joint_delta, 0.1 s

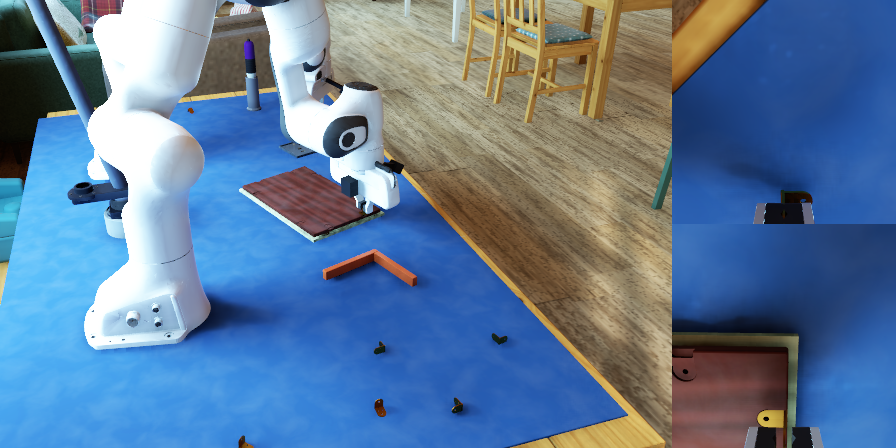R joints 25 26 1 137 2 15 4, 515 -142 39, 3 3 -100, 34 -94 -2, 9. L joints -20 35 0 120 0 25 -59, 603 551 28, 0 0 -100, -63 -77 0, 0. Camera 60 -1442 758, 25 84 -49, 96 -29 -2

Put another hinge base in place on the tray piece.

R484455505517498529477501 L513459496518499527521499
